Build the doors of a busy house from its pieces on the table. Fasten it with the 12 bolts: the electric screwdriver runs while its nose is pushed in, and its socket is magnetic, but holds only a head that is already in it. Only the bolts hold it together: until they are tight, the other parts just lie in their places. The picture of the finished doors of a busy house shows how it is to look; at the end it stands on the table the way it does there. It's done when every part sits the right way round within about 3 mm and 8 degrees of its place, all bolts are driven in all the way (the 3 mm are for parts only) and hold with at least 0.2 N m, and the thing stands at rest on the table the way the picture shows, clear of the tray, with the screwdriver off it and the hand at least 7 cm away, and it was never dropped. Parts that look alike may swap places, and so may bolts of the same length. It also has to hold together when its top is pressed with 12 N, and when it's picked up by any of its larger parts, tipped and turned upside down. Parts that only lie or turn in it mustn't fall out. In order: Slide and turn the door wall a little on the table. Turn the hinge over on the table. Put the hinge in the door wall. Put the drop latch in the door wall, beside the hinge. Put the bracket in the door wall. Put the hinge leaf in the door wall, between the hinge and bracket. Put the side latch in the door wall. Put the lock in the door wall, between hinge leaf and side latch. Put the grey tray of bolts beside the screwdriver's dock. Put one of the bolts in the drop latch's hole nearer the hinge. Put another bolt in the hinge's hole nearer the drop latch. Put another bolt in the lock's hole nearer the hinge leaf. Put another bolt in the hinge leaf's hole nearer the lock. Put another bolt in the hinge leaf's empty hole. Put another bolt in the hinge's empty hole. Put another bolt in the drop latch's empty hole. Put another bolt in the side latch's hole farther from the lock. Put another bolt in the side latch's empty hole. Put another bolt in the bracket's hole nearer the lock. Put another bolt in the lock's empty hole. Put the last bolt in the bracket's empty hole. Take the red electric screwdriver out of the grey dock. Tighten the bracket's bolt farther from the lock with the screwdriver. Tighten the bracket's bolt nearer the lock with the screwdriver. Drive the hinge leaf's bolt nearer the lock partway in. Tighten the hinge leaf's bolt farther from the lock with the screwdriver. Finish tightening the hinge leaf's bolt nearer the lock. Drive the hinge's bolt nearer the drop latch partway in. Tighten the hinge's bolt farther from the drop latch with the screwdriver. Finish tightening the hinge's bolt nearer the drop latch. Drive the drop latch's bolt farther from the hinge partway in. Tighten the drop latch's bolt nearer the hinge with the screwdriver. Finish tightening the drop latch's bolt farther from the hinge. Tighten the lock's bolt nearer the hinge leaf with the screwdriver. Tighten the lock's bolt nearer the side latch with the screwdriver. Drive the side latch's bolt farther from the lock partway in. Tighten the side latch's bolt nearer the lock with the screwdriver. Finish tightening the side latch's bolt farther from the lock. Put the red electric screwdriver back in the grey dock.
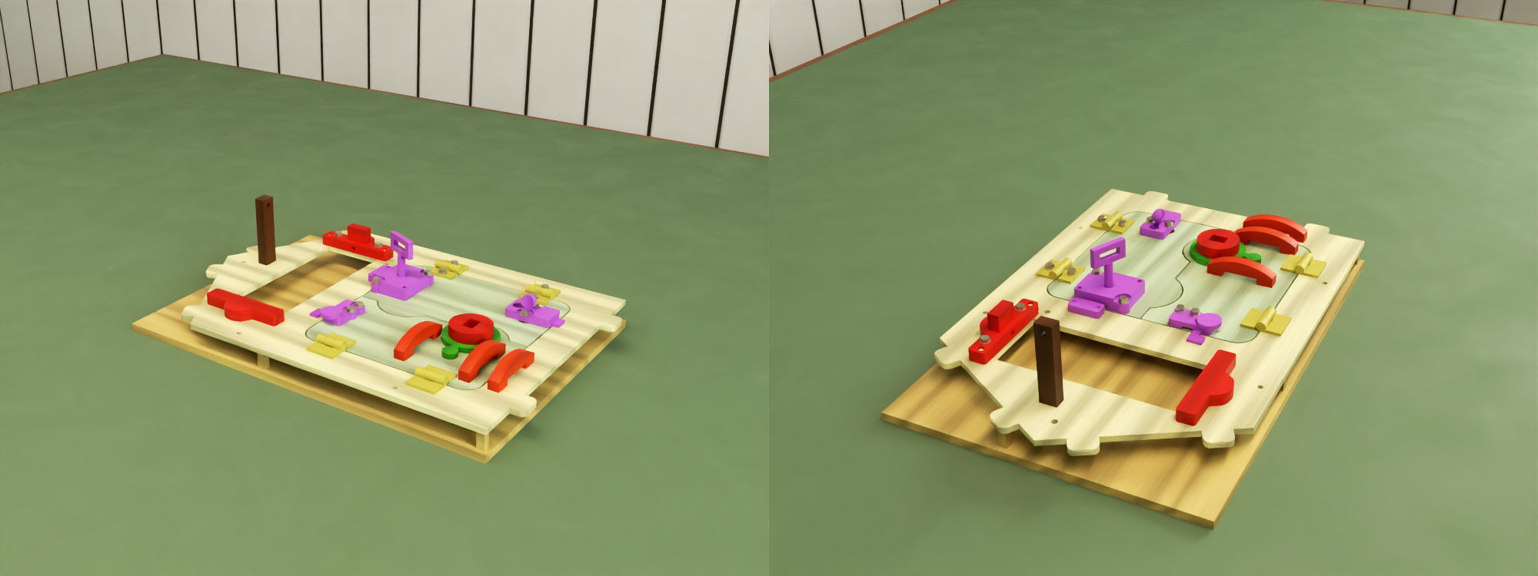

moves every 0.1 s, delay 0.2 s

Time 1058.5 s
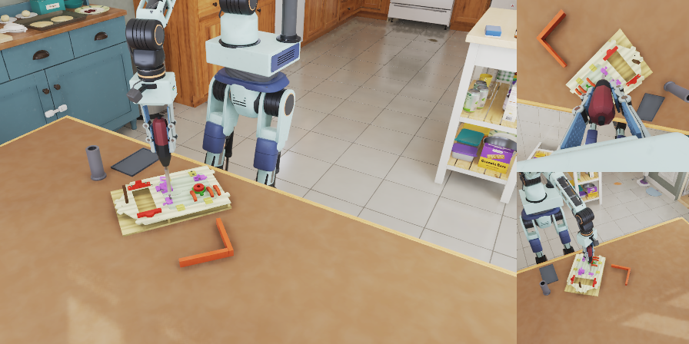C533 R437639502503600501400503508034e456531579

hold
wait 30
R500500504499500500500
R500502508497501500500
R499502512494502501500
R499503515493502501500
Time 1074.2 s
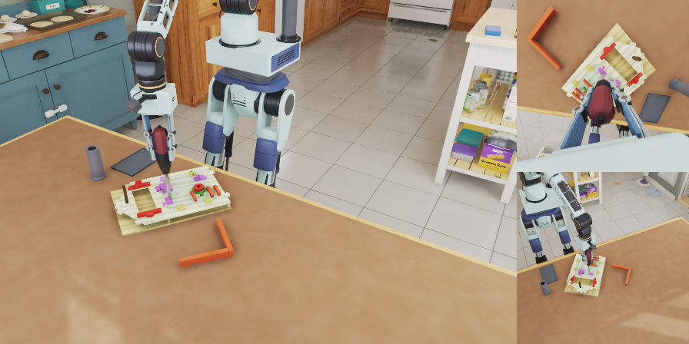C533 R436647504503600501401503513034e455533578

hold
hold
hold
hold
R500504501
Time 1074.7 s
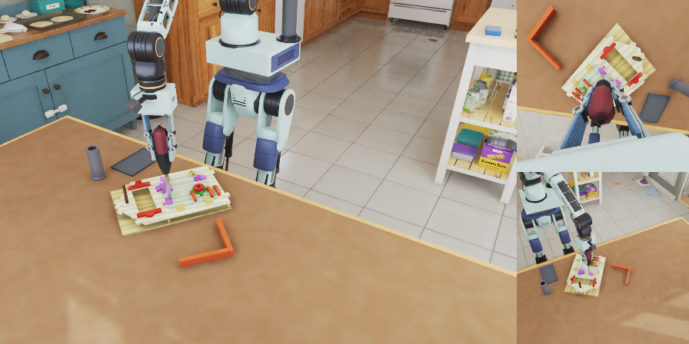C533 R436647504503600501401503513034e455533578

hold
hold
hold
hold
hold
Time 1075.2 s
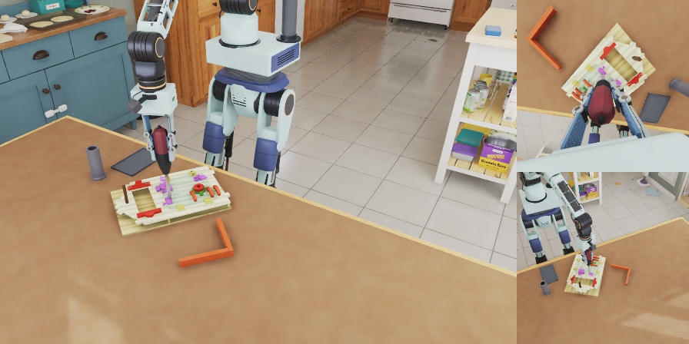C533 R436647504503600501401503513034e455533578

hold
R500505501
hold
R500504501
hold
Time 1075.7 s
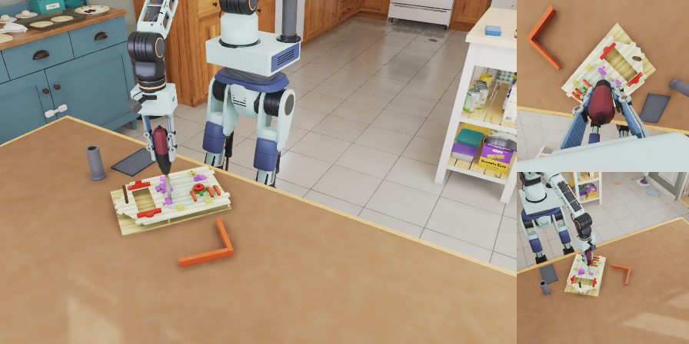C533 R436647504503600501401503513034e455533578

hold
hold
hold
hold
hold
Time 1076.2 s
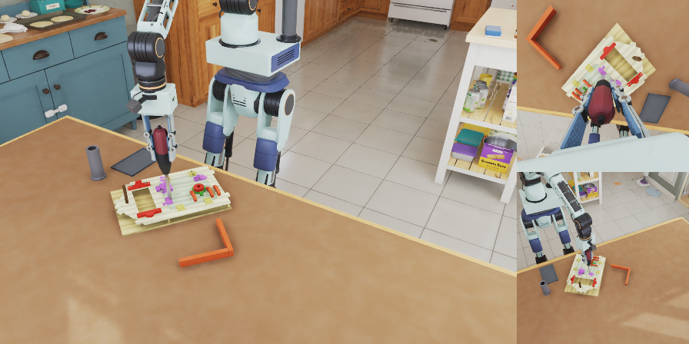C533 R436647504503600501401503513034e455533578

hold
hold
hold
hold
hold
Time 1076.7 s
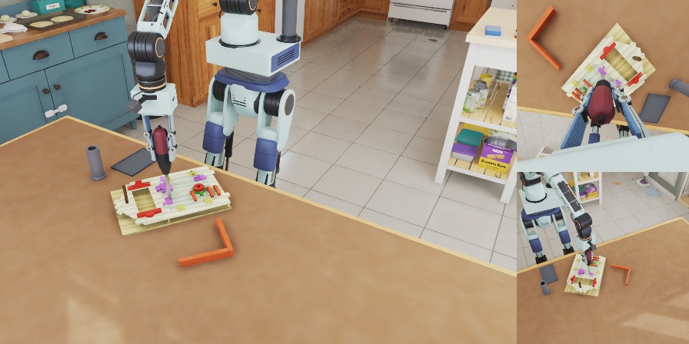C533 R436647504503600501401503513034e455533578

hold
R500496501501498500500
R499481500501495500500
R499477500501495500500
R500483499
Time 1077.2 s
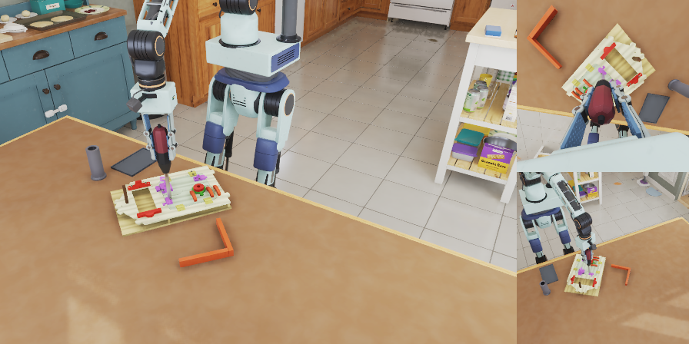C533 R436644505503600502401503510034e455532578

hold
hold
hold
hold
hold
hold
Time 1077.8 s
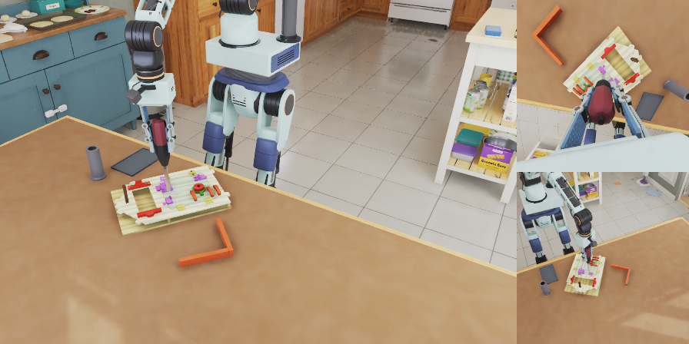C533 R436640504503600502400503508034e455530579

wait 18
R501500499500501500500
R502503497499503500500
R503505496499503500500
R503505497499503500500
R502503497
R501501499500501500500
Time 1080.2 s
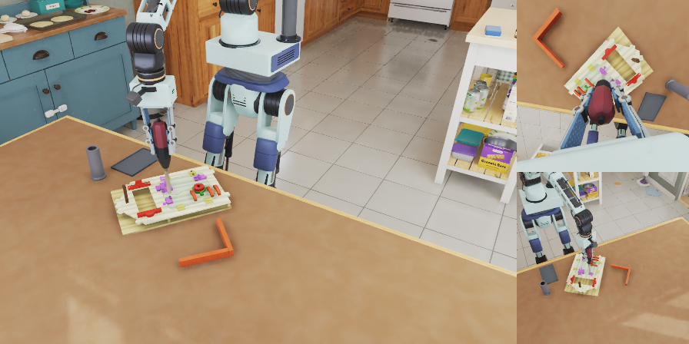C533 R437642503503600501401503511034e456531579

R500499500500501500500
hold
hold
hold
hold
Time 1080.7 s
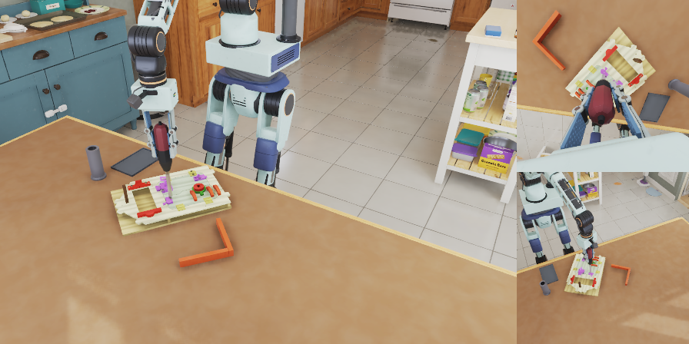C533 R437643502503600500401503513034e456532578

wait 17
R500499500
R500501500
R500504500
R500504500
R500504500
R500504500
R500505500
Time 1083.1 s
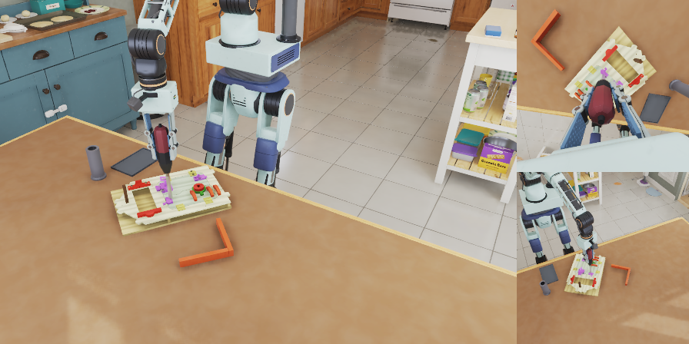C533 R437645502503600500401503513034e456533577

hold
hold
R500503500
R500504500
hold
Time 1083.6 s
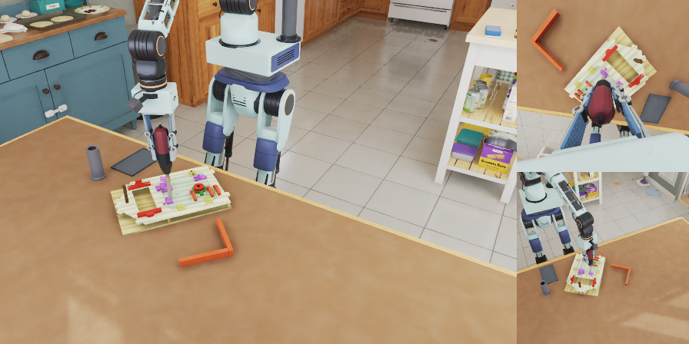C533 R437645502503600500401503513034e456533577

R500504500
hold
R500504500
hold
R500505500
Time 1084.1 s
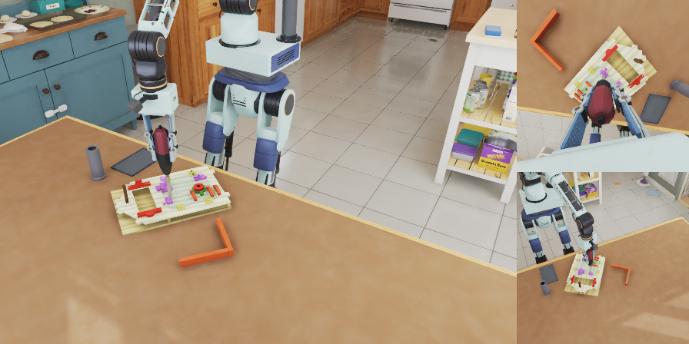C533 R437646502503600501401503513034e456534577

hold
hold
hold
hold
hold
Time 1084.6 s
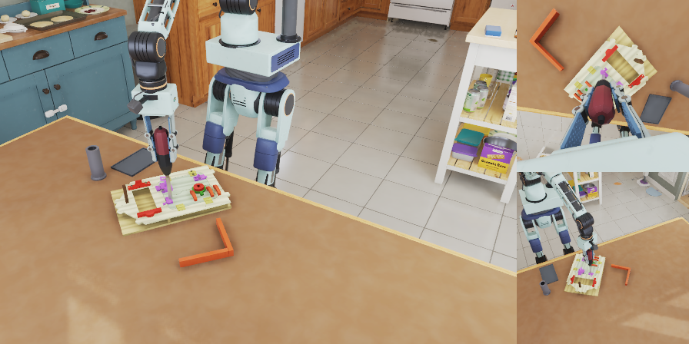C533 R437646502503600501401503513034e456534577

R500505500
hold
R500504500
hold
hold
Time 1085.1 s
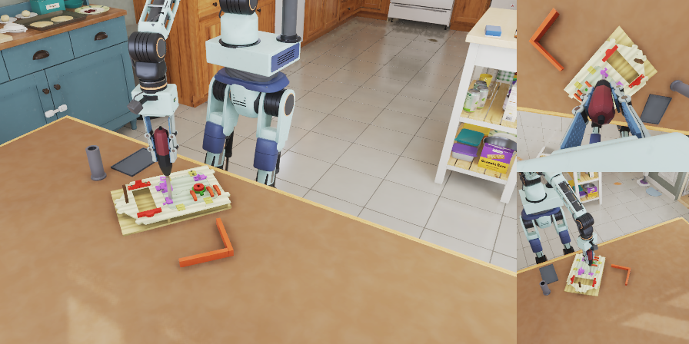C533 R437646502503600501401503513034e456534577

R500504500
R500505500
hold
R500504500
hold
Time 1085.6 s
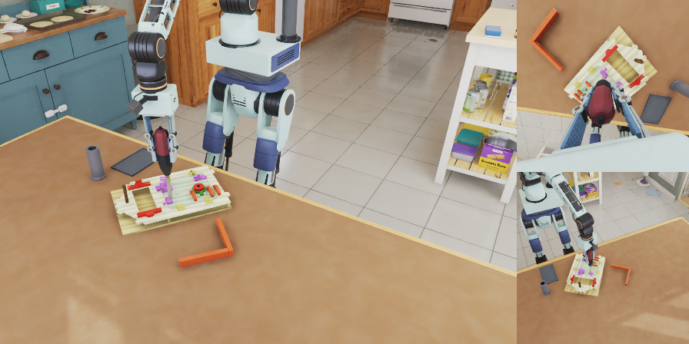C533 R437647502503600501401503513034e456534577

hold
R500505500
hold
R500504500
hold
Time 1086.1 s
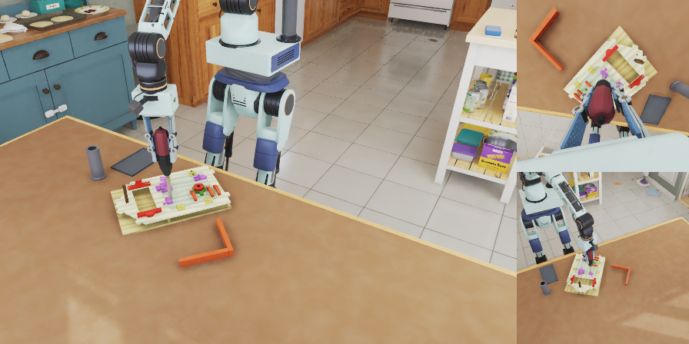C533 R437647502503600500401503512034e455534577

R500505500
hold
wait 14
R500498500500499500500
R500484501500496500500
R500478501499495500500
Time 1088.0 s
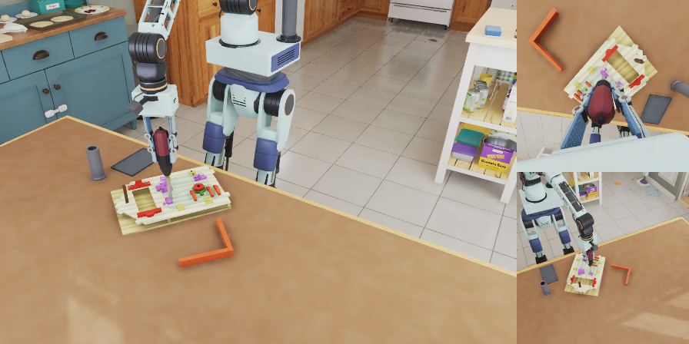C533 R437646502503600501401503512034e456534577

R500483501
hold
hold
hold
hold
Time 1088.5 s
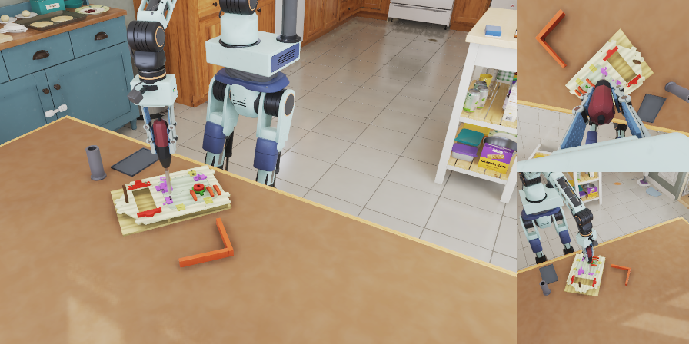C533 R437641503503600500400503508034e456531579

hold
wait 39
R499500501
R499503504500502500500
R498506505501503500500
R498506505501503500500
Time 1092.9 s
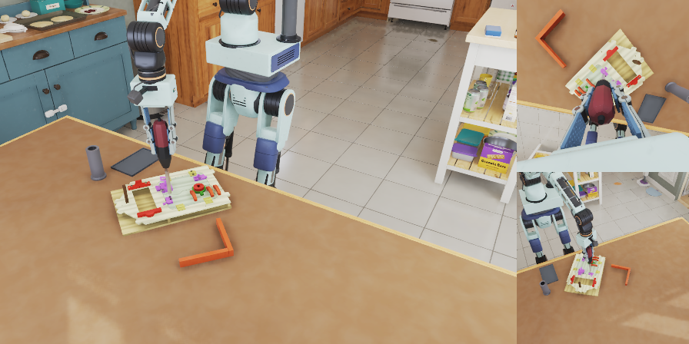C533 R437641503503600500400503508034e456531579

R498504504500502500500
R499501503
hold
hold
hold
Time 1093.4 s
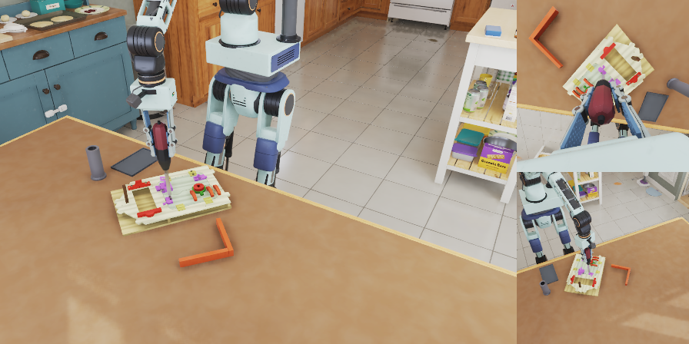C533 R436644505503600500401503512034e455531579

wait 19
R500500500
R500503500
R500505500
R500504500
R500504500
R500504500
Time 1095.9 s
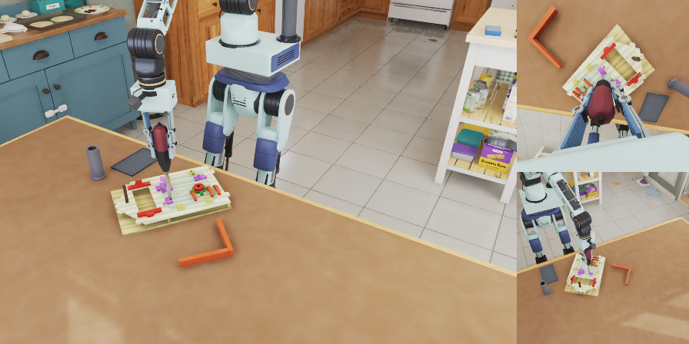C533 R436645505503600500401503512034e455531579

R500504500
R500504500
R500504500
R500504500500501500500
hold
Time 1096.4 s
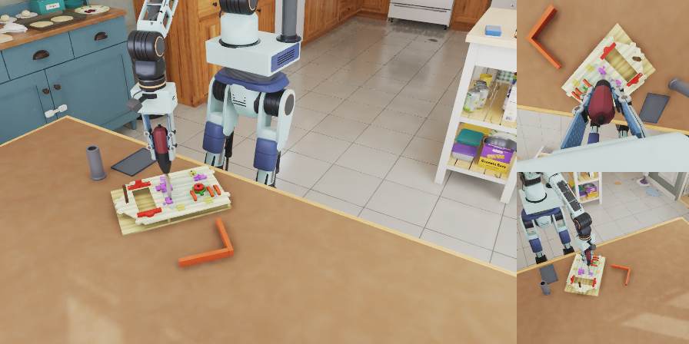C533 R436646505503600501401503512034e455532578

hold
R500504501
hold
hold
R500504500
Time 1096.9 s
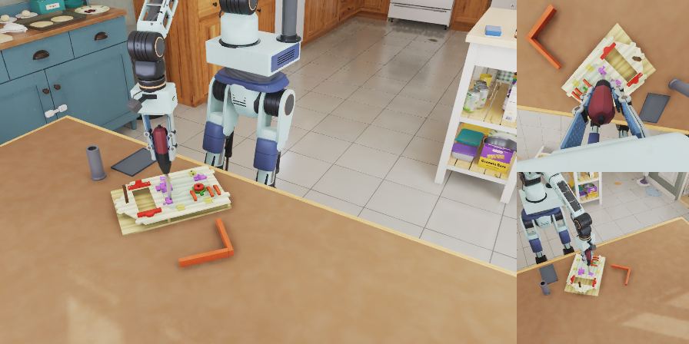C533 R436647505503600501401503513034e455533578

hold
R500505500
hold
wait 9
R500501501
R500488500499497500500
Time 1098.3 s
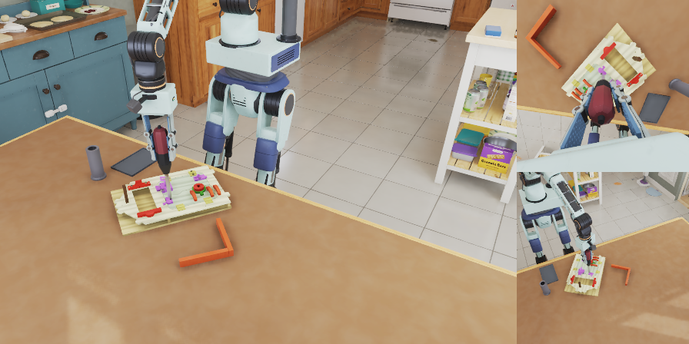C533 R436647505503600501401503513034e455533578

R500477500500495500500
R500480500500496501500
hold
hold
hold
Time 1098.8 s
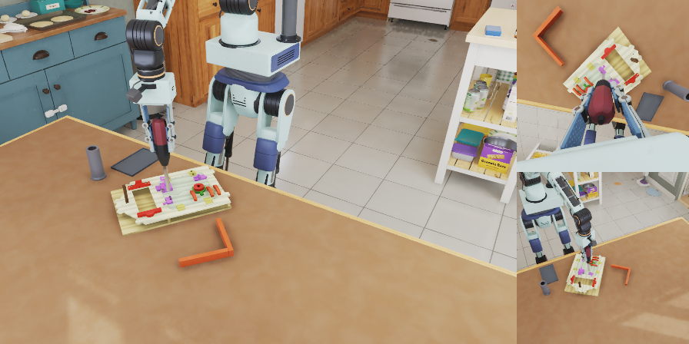C533 R436640505502600501400502507034e456529580

hold
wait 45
R499497501
R495495503
R490492507
R485490510
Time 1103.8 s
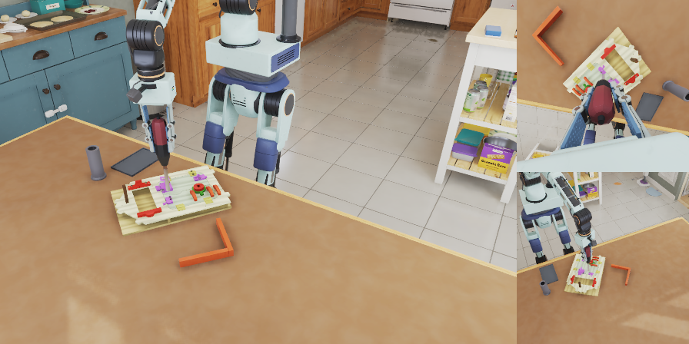C533 R435640505502600501400502507034e455529580

R479487514
R472483518500500499500
R466479522
R463477523
R463478522
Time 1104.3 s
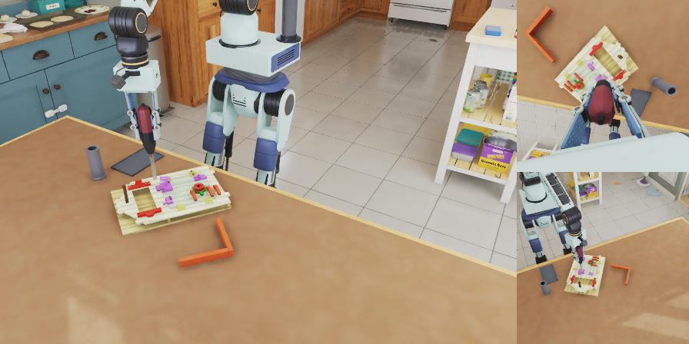C533 R422632513504600500400504507034e450524587

R464480522
R464481523
R463480523
R462481524
R462483525
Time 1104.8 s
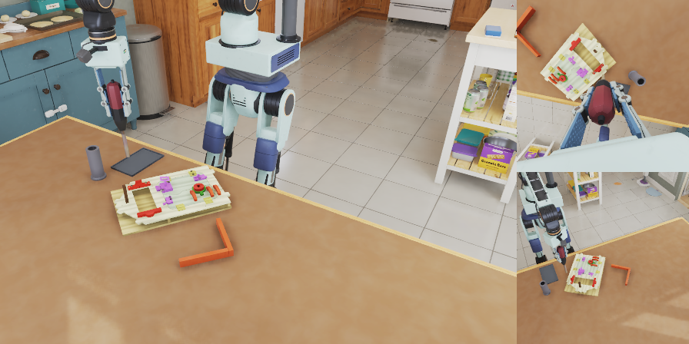C533 R404622524504600500400504507034e444520595

R462484524
R464487522
R468491520
R474495517
R482500513
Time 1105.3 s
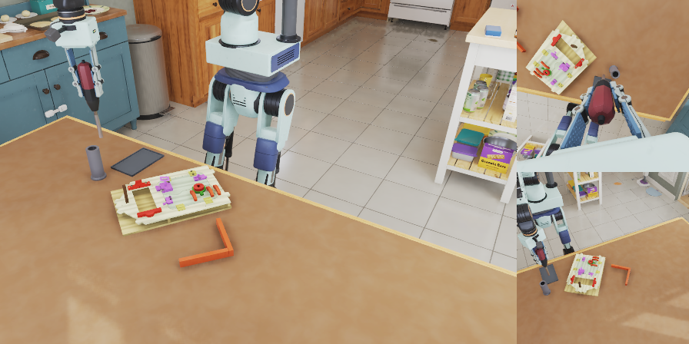C533 R383615537504600500400504507034e436520602

R488505509
R492508506
R497508503
R500506501
hold
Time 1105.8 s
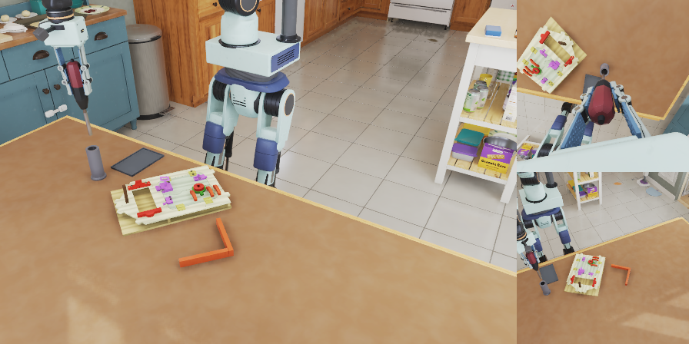C533 R375617542504600500400504507034e432522604

hold
hold
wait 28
R500500500
R500504499
R499510499499500500500
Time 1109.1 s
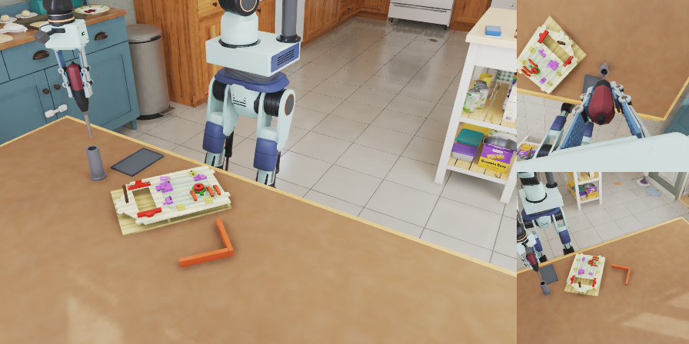C533 R375618543504600500400504507034e431522604

R497516499
R497520499
R497525499
R499528500
R500527501
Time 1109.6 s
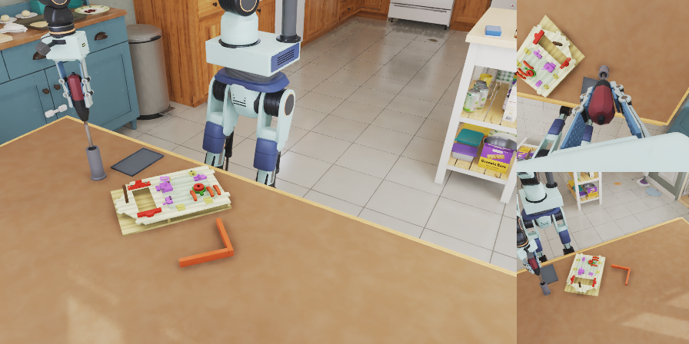C533 R374627542504600500400504507034e429525602

R501526501
R501524501
R501520501
R501515501
R501511500
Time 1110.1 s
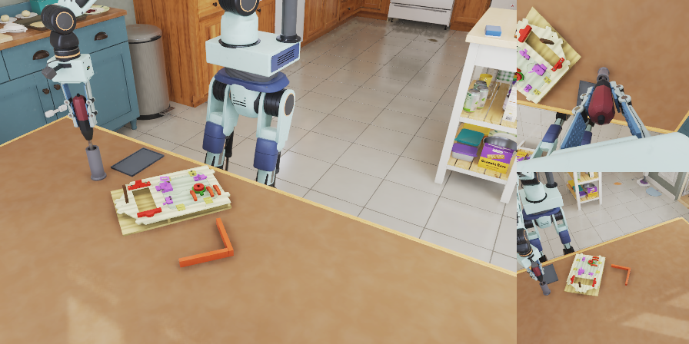C533 R374642542504600500400504507034e426531600

R500509500
R499507500
R499503500
hold
hold
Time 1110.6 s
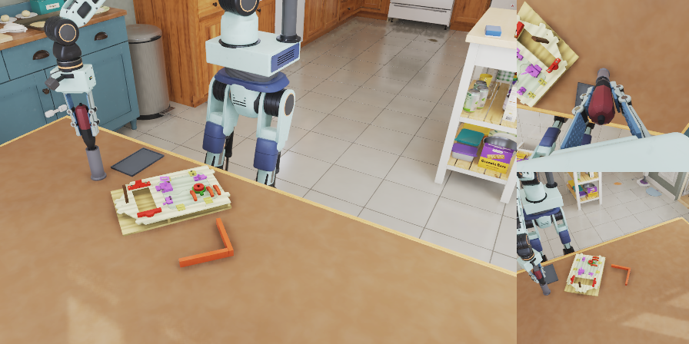C533 R374649542504600500400504507034e425534598

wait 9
R501499500
R501500500
R500501500
R500502500
R500502500
R501502500
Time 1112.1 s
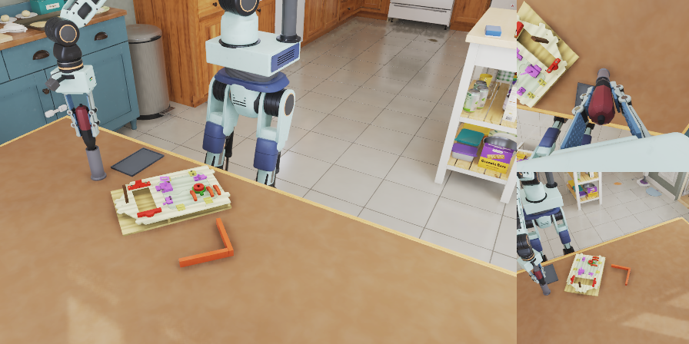C533 R374649542504600500400504507034e424535598

R501501500
R500501500
R500502500
R500502500
R499502499
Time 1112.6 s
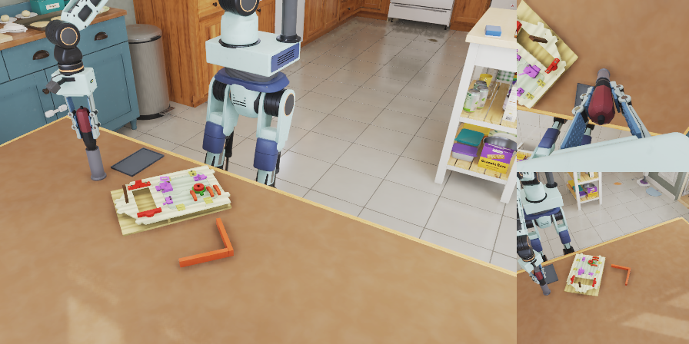C533 R374651542504600500400504507034e424536598

R500499500
hold
hold
hold
hold
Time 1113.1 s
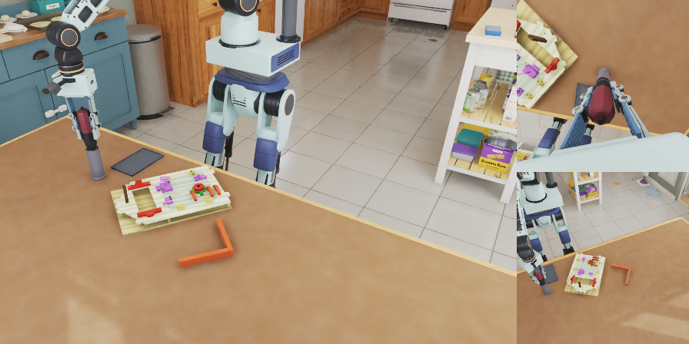C533 R374651542504600500400504507034e424536598

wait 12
R499500499500500500532
hold
hold
hold
hold
hold
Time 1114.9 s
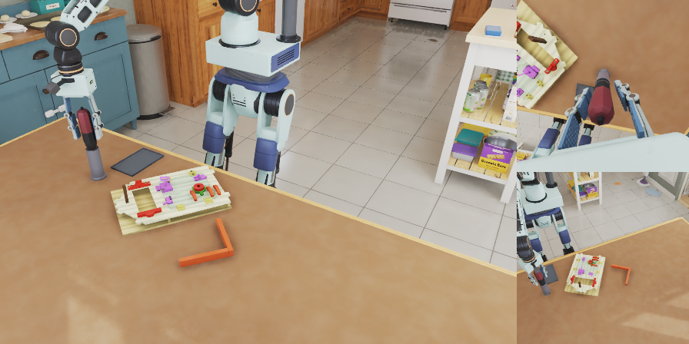C533 R374651542504600500400504507067e424536597

R500498500
R500491500
R500483500
R501475501
R501469501
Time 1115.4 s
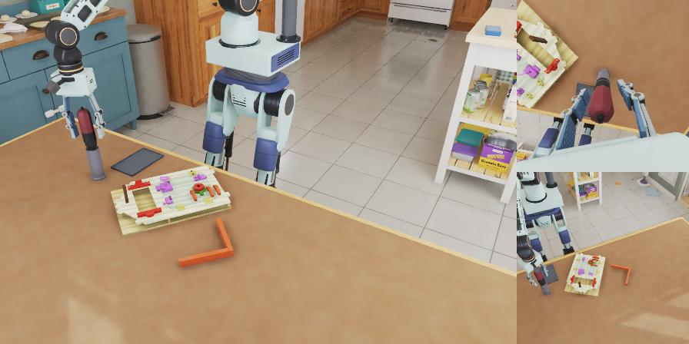C533 R374650542504600500400504507066e424535598

R501461500
R500456498
R500460499
R500469500
R500478500
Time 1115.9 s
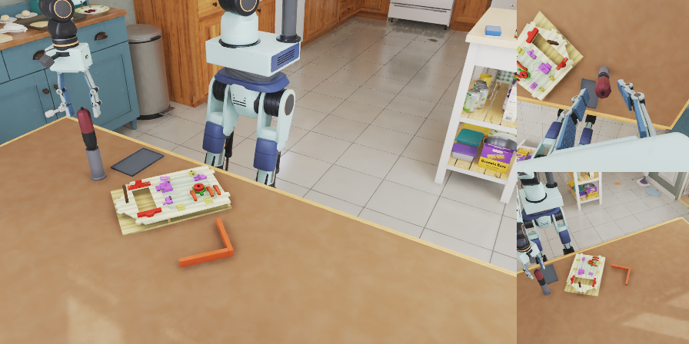C533 R374631542503600499400504507066e428527602

R500484500
R500488500
R500491500
R500495500
hold
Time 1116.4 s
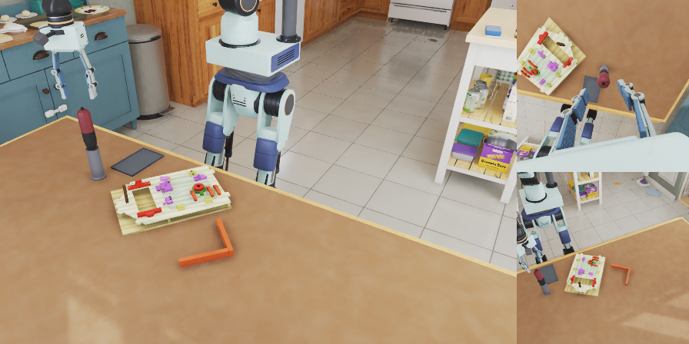C533 R374619542504600500400504507066e431523603

hold
hold
hold
hold
hold
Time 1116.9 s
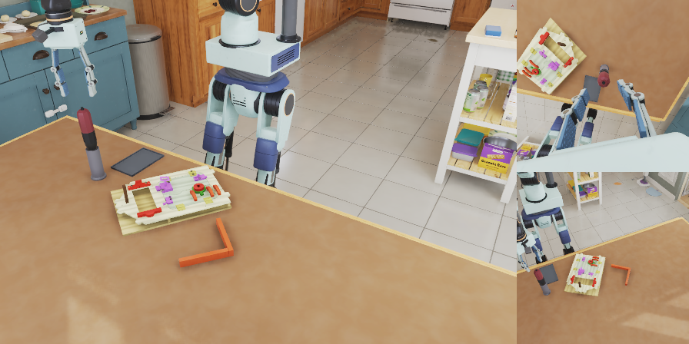C533 R374618542504600500400504507066e431523604

hold
hold
hold
hold
hold
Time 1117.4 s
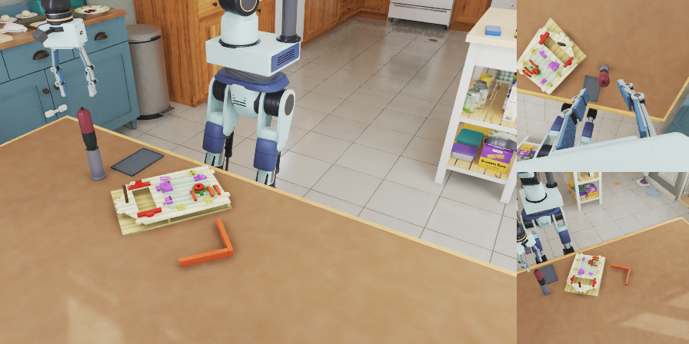C533 R374618542504600500400504507066e431523604

done
